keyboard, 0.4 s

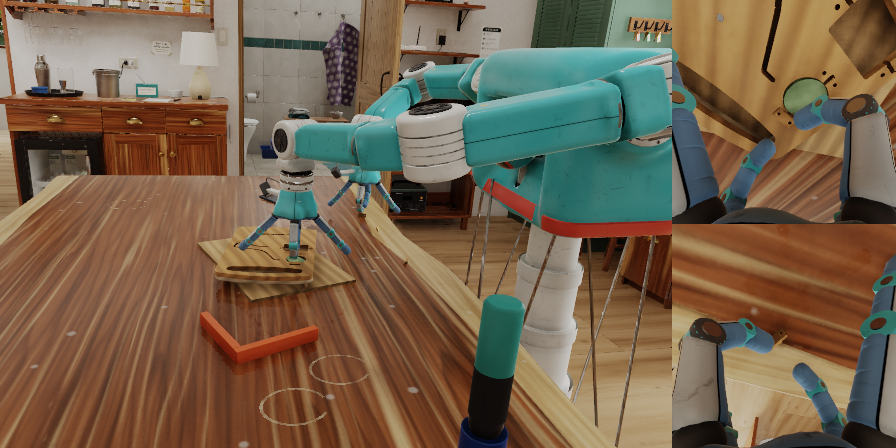R 90 387 1362, 1 100 0, 27 0 96, 26, tips 0 -20 112, 90 0 114, 0 20 111, -92 0 112. L -60 355 925, 0 100 0, -1 0 100, 26, tips 0 19 111, 96 0 109, 0 -20 111, -96 0 109. Base. Camera 1166, 1 30 95, 100 -5 0

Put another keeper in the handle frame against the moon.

R> d1 f12 w1 x1
